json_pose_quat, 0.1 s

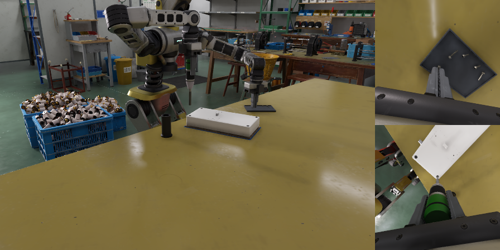R 303 -216 246, 1 0 -100, 87 -50 0, 36. L 461 144 31, -1 -2 -100, 50 86 -2, 2. Base. Camera 976 -1280 490, -51 78 -36, 84 54 0
{"right": {"position": [0.303, -0.216, 0.246], "rotation": [0.001, 0.866, 0.501, 0.002], "gripper": 0.036}, "left": {"position": [0.461, 0.144, 0.031], "rotation": [0.003, -0.260, -0.965, 0.009], "gripper": 0.002}, "base": [0.000, 0.000, 0.000]}

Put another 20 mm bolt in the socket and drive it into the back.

{"right": {"position": [0.316, -0.197, 0.280], "rotation": [0.002, 0.865, 0.501, 0.002], "gripper": 0.027}, "left": {"position": [0.460, 0.142, 0.053], "rotation": [0.033, -0.217, -0.973, 0.075], "gripper": 0.000}}
